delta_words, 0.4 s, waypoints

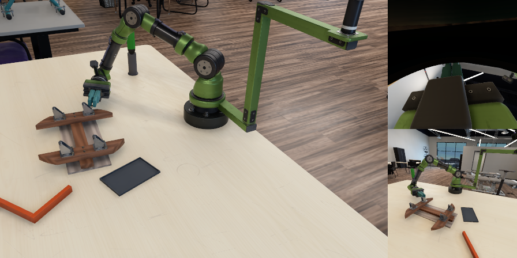R -343 603 1112, 5 4 -100, 99 11 6, 6. Camera 674, 2 54 84, 100 -3 0

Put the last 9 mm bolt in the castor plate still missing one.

R left 1 down 1 tipaway 0 close 6
